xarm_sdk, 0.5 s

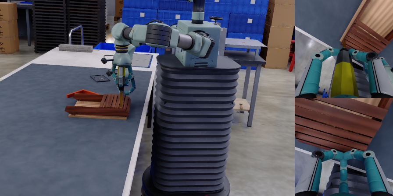R 401 94 75, 2 10 -99, -35 -93 -10, 0, tips 0 -6 132, 5 3 132, -6 3 131. L 425 234 184, -2 2 -100, 81 -58 -2, 27, tips 0 22 145, 19 -10 145, -19 -10 146. Base. Camera 476 1782 652, -11 -94 -33, -99 10 5
right.set_servo_cartesian([401.1, 94.4, 74.5, -174.2, 1.2, -20.5])
right.set_gripper_position(0)
right.move_thumb(0.0, -6.4, 131.8)
right.move_index(5.1, 2.7, 131.9)
right.move_middle(-6.3, 2.8, 131.5)
left.set_servo_cartesian([424.5, 233.7, 183.9, -178.7, -0.2, 54.4])
left.set_gripper_position(162)
left.move_thumb(0.0, 22.0, 145.4)
left.move_index(19.2, -10.0, 145.4)
left.move_middle(-18.6, -9.9, 145.5)
base.move(0.0, 0.0, 0.0)

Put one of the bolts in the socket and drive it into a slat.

right.set_servo_cartesian([401.3, 94.6, 74.3, -174.3, 1.3, -20.5])
right.move_thumb(0.0, 0.1, 127.5)
right.move_index(-4.7, -2.3, 124.5)
right.move_middle(4.7, -3.1, 123.5)
left.set_servo_cartesian([424.3, 234.1, 170.2, -178.5, -0.2, 54.3])
left.set_gripper_position(73)
left.move_thumb(0.0, -6.7, 128.6)
left.move_index(-12.4, 9.9, 120.8)
left.move_middle(13.4, 10.0, 121.5)
